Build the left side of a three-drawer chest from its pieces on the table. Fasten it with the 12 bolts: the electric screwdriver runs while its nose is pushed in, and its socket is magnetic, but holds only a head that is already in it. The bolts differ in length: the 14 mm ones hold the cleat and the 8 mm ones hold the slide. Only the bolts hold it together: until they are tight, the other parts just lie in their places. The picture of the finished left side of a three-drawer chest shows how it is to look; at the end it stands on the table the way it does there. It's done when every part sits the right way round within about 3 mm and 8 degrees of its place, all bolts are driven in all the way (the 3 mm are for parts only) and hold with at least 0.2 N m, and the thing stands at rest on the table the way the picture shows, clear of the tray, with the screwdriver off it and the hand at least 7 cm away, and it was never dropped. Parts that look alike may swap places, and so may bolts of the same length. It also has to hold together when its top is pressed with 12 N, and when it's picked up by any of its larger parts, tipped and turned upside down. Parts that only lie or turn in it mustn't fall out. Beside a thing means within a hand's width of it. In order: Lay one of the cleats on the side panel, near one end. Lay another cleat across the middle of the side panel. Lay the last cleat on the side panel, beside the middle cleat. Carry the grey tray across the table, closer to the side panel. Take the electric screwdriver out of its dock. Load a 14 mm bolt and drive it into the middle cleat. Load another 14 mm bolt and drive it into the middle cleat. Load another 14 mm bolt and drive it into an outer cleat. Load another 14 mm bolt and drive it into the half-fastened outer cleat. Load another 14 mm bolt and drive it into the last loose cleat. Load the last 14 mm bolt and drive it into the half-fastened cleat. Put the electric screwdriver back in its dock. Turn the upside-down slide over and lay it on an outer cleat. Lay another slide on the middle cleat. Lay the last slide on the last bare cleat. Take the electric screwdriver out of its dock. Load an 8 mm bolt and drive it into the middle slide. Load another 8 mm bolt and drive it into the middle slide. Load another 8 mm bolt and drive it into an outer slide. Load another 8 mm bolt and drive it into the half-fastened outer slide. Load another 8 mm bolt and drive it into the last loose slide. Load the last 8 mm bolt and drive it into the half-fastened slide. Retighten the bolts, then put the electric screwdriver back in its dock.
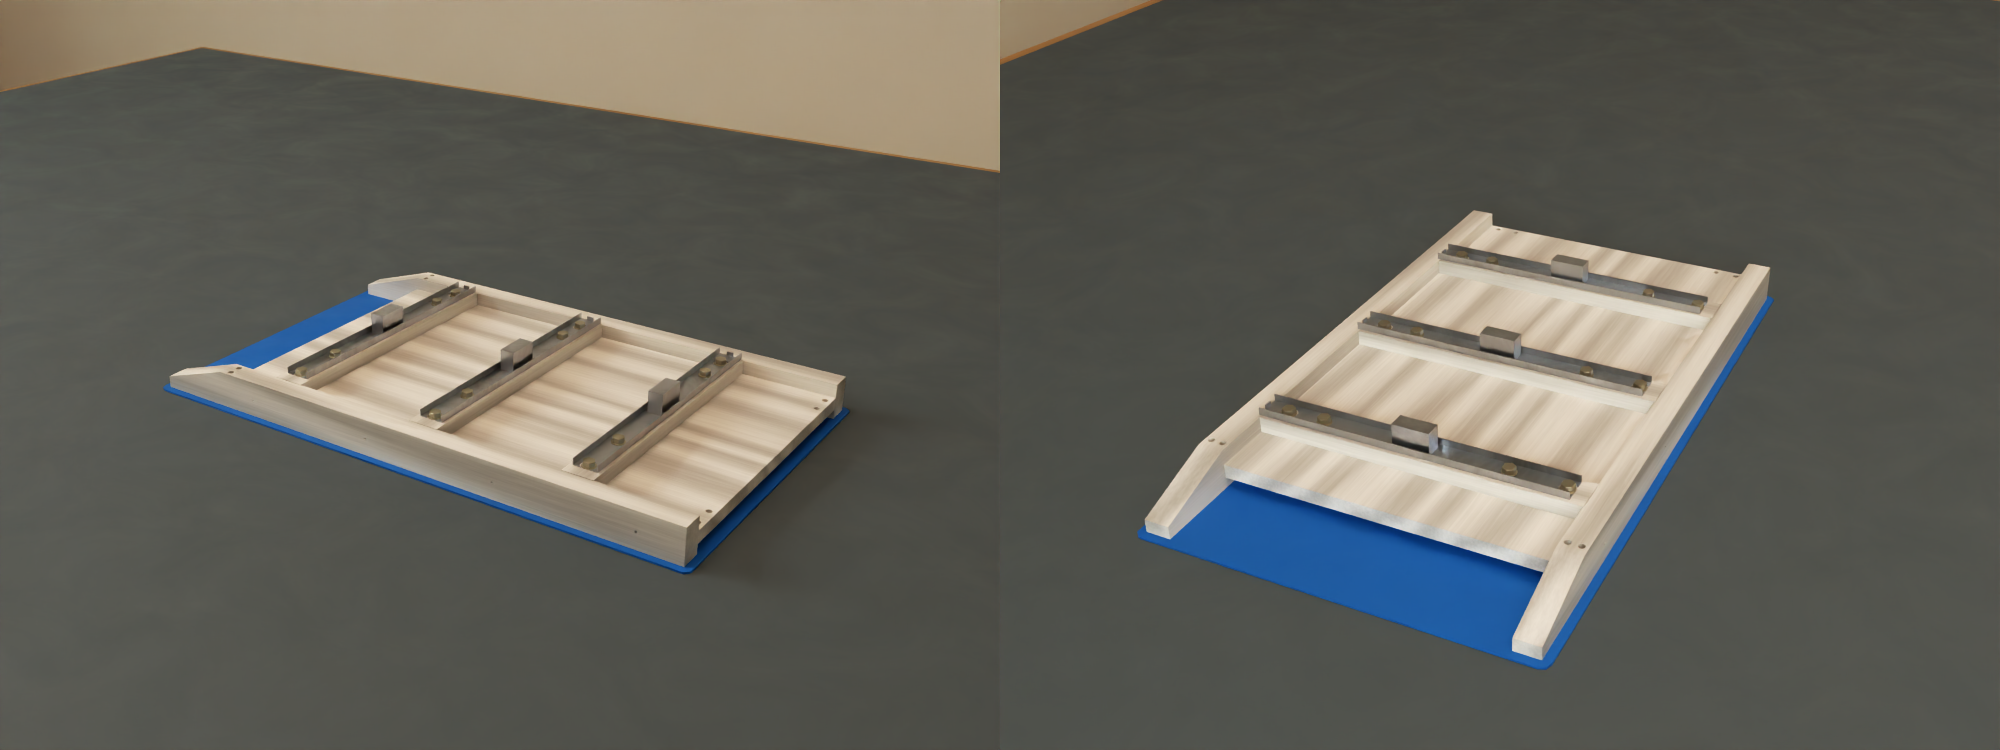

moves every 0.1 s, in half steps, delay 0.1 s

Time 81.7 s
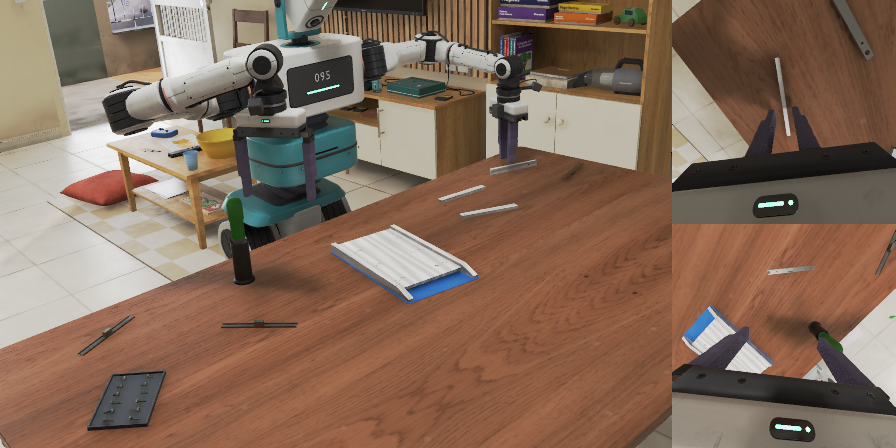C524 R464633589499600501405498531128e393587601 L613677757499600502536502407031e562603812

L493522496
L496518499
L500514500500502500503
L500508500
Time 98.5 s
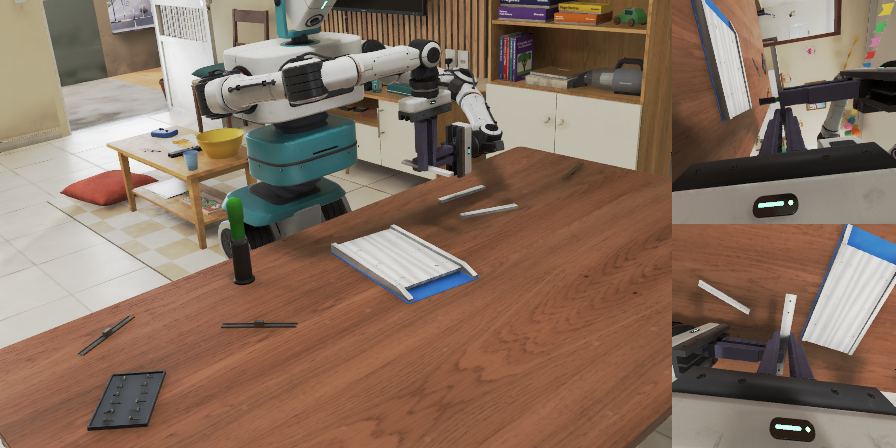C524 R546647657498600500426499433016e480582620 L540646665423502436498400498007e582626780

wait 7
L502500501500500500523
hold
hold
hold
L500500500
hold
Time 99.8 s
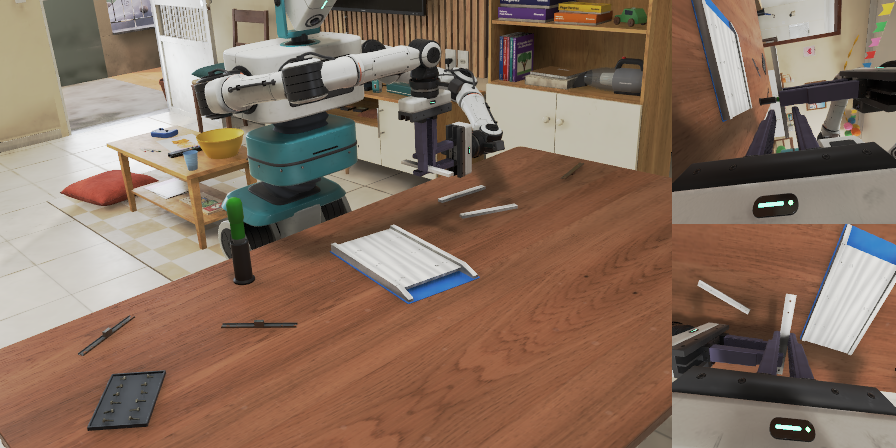C524 R546647657498600499426498433015e480582620 L540646665423502436498400498031e582626780

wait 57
L502500501
L506500505498500499500
L515500513495500496500
L528500526491500492500e493496518
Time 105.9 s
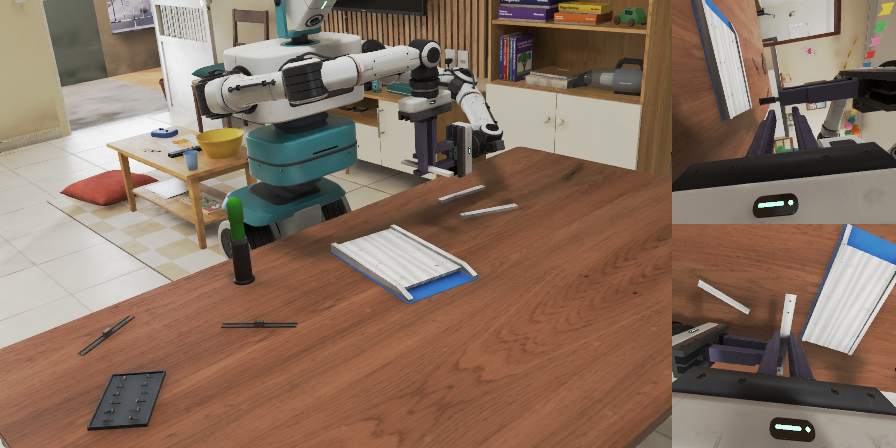C524 R546647657498600499426498433015e480582620 L540646665423502436498400499030e582626780

L542500537485500487504
R499502494500506500500 L552504543482502475500e494484526
R497504485500512500500 L559508541481502463500
R494510469499522502500 L548518527484504453500
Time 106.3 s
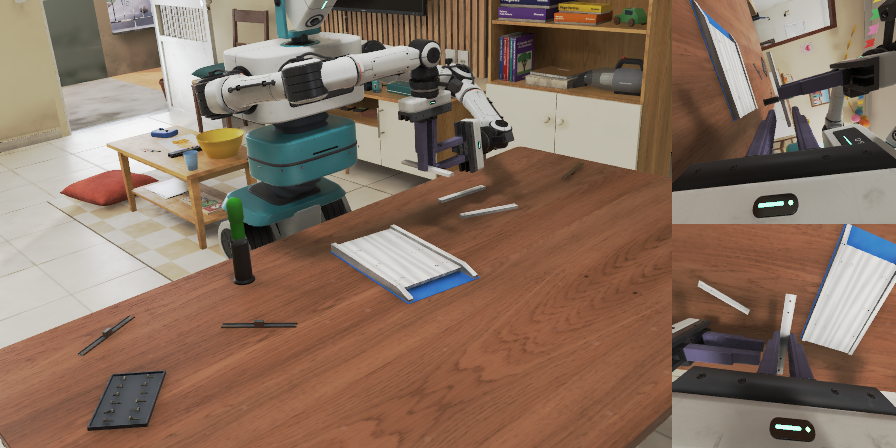C524 R546647657498600500424498434015e480582620 L549646673424505435486401509030e580623785

R492514457499534502500 L532524511489508444500
R490520443499546502500 L526528500492510441500
R486524432499556502500 L525528498493512442505
R486526426499558502500 L527526502493516442500
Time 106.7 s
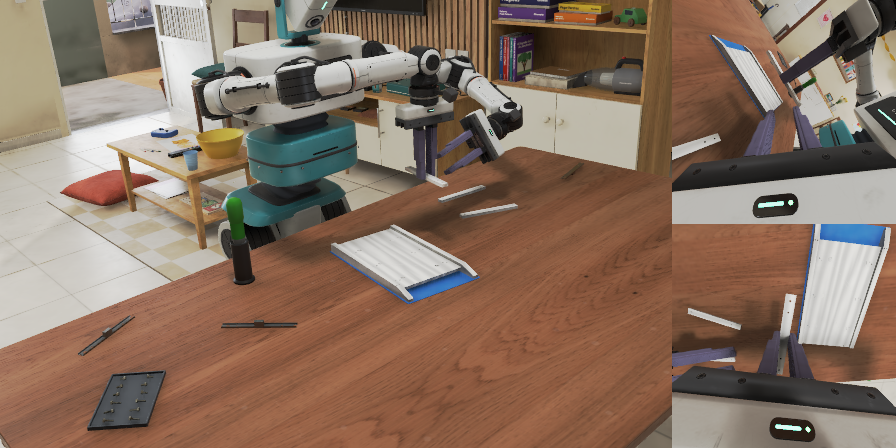C524 R544649649498600499413497451015e477584616 L557650676426525437454413519034e581618787

R486524426496558502500 L529526503495518444500
R486524426496560502500 L530526501496522445500
R487524425497560500500 L530524501498524446505
R487526425497558500500 L530524501499526448500
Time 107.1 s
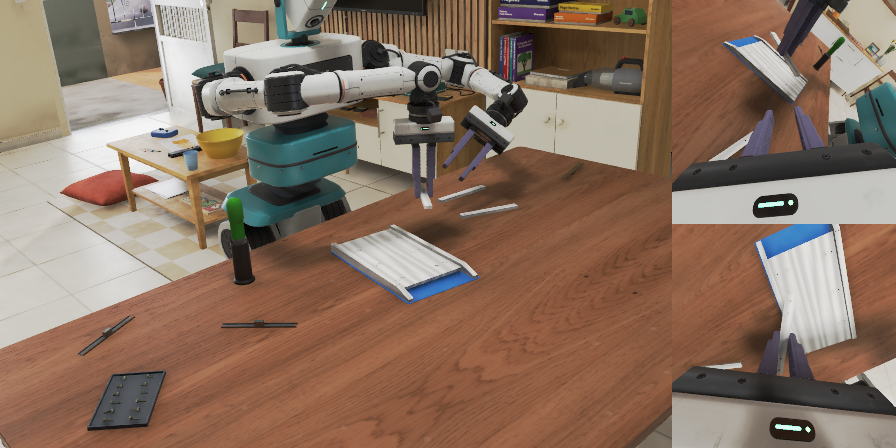C524 R540655631496600499400496500015e470586610 L564657677437556446423445533039e583616784

R486526426496558502500 L529526503501530449500
R487524427496558502500 L529524506502534450500
R487522427494558501500 L531522507504534451505
R487522427494558501500 L531522507507536454500
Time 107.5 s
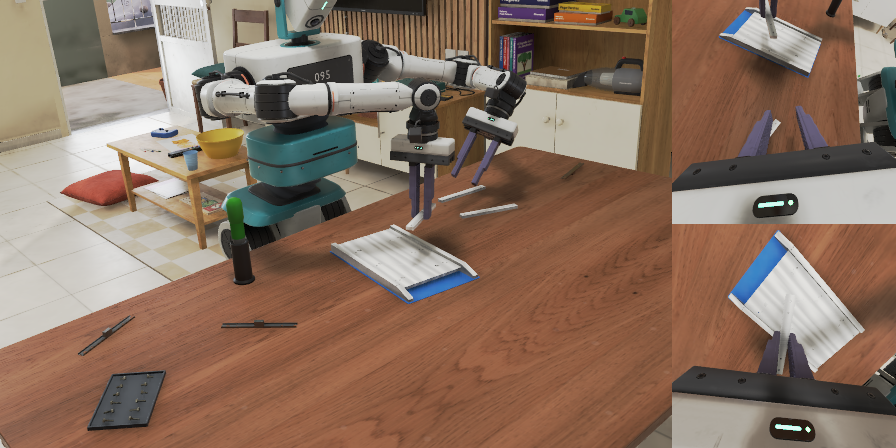C524 R537660617494600499408495538015e466589607 L569662677451575456417474549044e586618778

R489526429494556501500 L531522507509538455500
R493530440496548499500 L532520506512540458500
R493534452496538499500 L532520506513540459505
R494542469497526500500 L532518506515542463500
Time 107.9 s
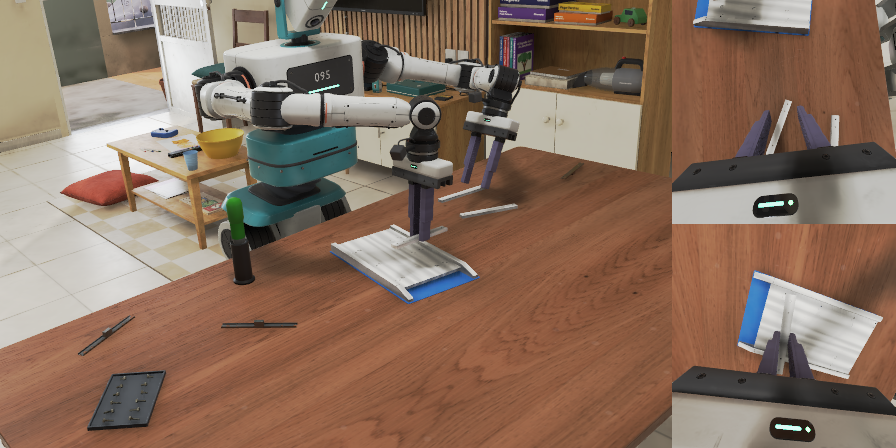C524 R533667600493600499436497577015e464592605 L577667679473593474432500574049e589619768

R499544486498514499500 L531518507517542464500
R499538494498504499500 L527516505517538470500
R498528496 L522512505516532474500
R500514500 L517508504512522482500
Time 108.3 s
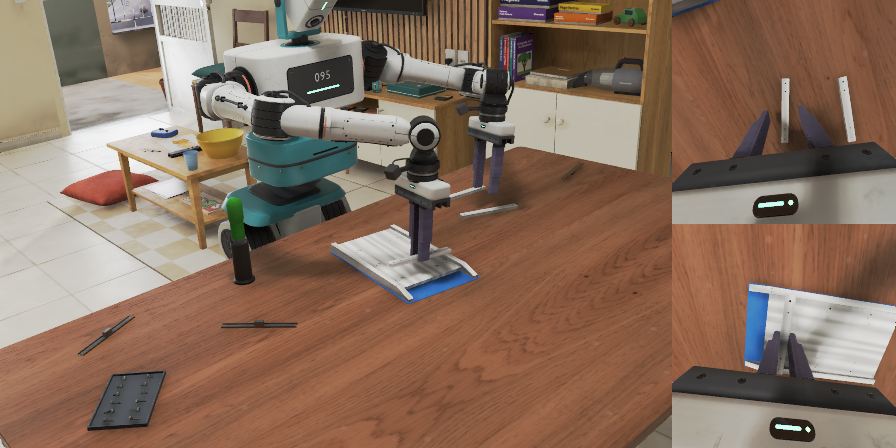C524 R532676596493600498446498584015e464596605 L583671680493599491459505591054e590620758

L510506503508514491505
R500500500 L504504501504506495500
hold
hold
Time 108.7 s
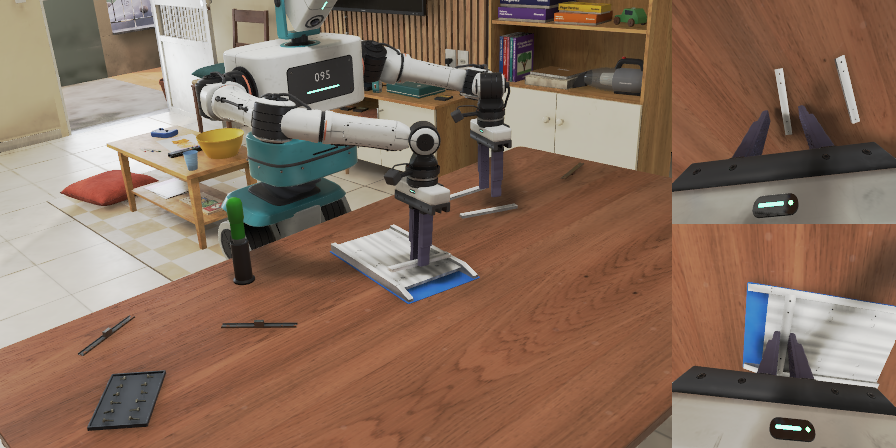C524 R532677596494600498446498584015e464597605 L586672680501600498471502596054e591620754

L500498500499500502505
L500500500499500502497
L500500500500500500500
hold
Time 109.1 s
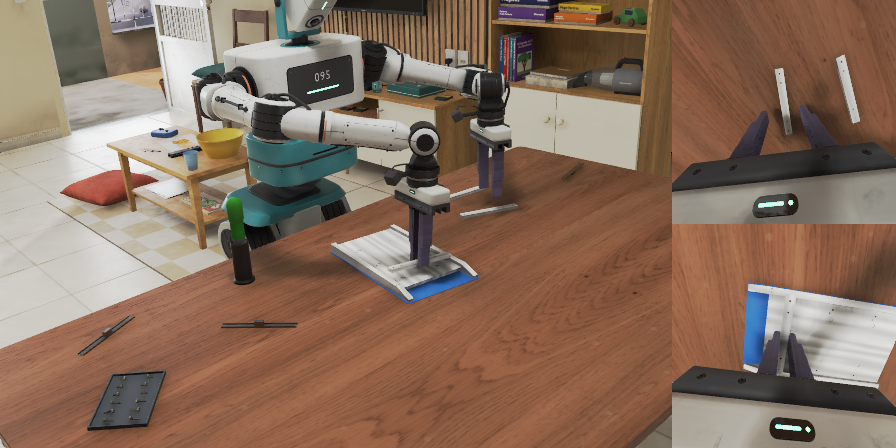C524 R532677596494600498446498584015e464597605 L586672680501600498471502596059e591620754

L500500500
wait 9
R502502501
R503508500
R504512501
